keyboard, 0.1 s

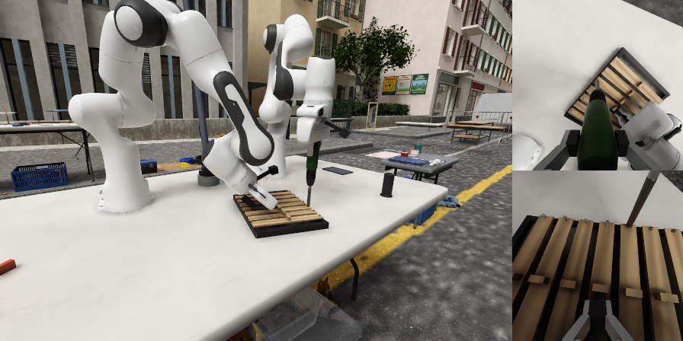R 47 315 792, 66 69 29, 41 -1 -91, 0. L 189 135 792, -1 100 1, -55 0 -84, 38. Camera 355, 0 25 97, 100 -2 0

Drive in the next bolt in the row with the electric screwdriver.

L> d1 f1 x10
